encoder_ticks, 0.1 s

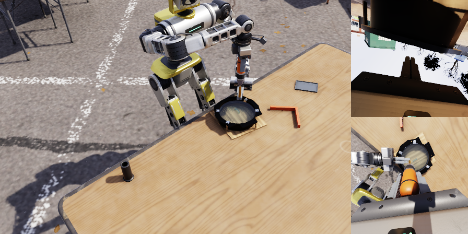R joints 110 12 -90 85 -70 95 17, 421 9 292, 0 1 -100, 84 -54 0, 36. L joints 1 33 -37 118 -134 13 -19, 414 18 103, 64 -76 -10, 76 65 -1, 1. Torso joints 369. Base. Camera 1278 -940 1188, -61 40 -68, 61 79 -8
3304,2181,1024,3017,1248,3134,2246,36,2062,2422,1623,3393,523,2201,1831,1,369,0,0,2048

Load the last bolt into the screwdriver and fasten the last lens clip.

3326,2181,998,3018,1268,3114,2545,26,2061,2422,1623,3394,523,2199,1831,0,369,0,0,2048
